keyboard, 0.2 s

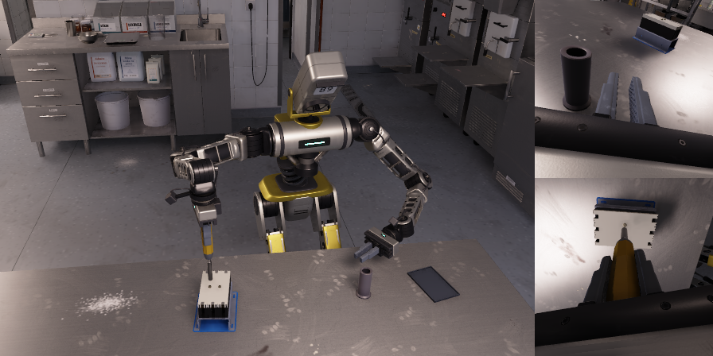R -170 826 1134, 0 100 -1, -30 1 95, 28. L 300 1016 1290, -80 15 -59, -59 0 80, 15. Base. Camera 1864, 0 49 87, 100 0 0

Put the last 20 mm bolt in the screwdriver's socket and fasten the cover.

R> a2 f10 s1 x28
